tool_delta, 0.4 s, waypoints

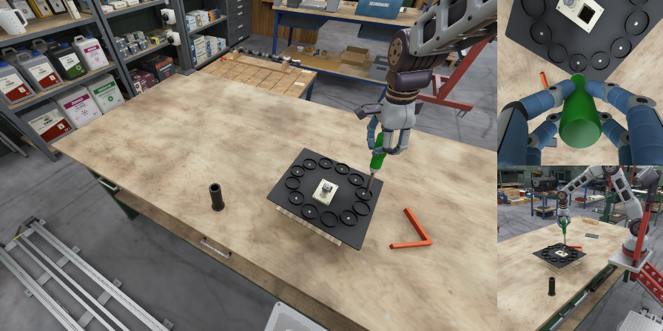R 363 396 421, 17 98 -5, 1 5 100, 9, tips 20 -12 143, 18 13 144, -18 9 143, -18 -11 143. Base. Head 29 48. Camera 684, 0 74 67, 100 0 0

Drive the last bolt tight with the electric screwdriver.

R505506505503501500491t498522488i500464476m500469479r500533478 B500500500 E499500
